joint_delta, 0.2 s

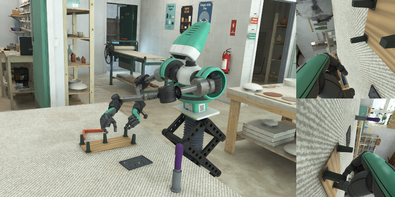R joints 46 62 -75 127 2 -25 -9, 458 -69 66, 82 4 -57, -2 100 4, 1, tips 16 37 124, 16 61 125, 6 45 62, -10 43 56, -22 42 51. L joints 89 -2 -102 56 32 -98 44, 623 75 123, -3 82 -58, -100 -2 2, 20, tips 15 -23 125, 15 -71 126, 6 -44 74, -10 -40 66, -21 -39 60. Torso joints 230. Base. Camera 1157 1402 686, -48 -84 -25, -87 48 5

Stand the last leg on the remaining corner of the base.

R496498501496495503502499t500511496i502490497m500500500r500500499l501500500 L500500500500500500500499t500500500i500500500m500500500r500500500l500500500 B500500500
